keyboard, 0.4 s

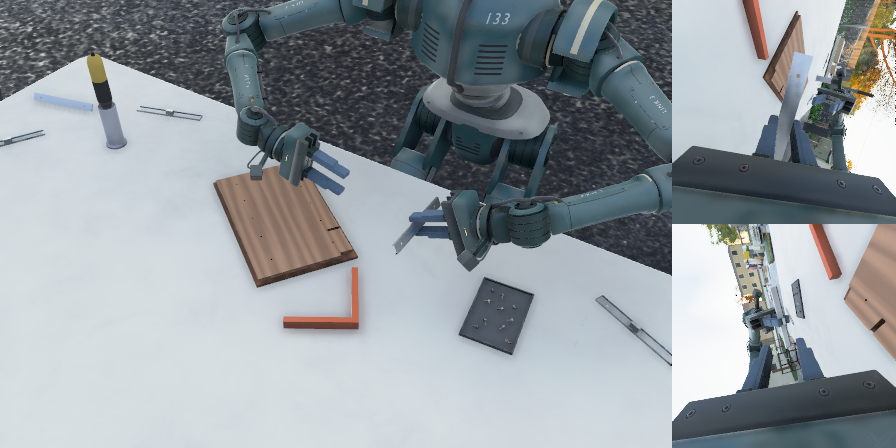R 12 791 962, 81 21 -54, -20 98 7, 34. L 156 819 872, -76 44 47, -34 -89 29, 18. Base. Camera 1692, 0 68 73, 100 -1 0

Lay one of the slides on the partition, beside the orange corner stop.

R> d22 f13 s23 k3 q1 l10 x1 L> a48 r7 w47 i12 q1 j15 x4
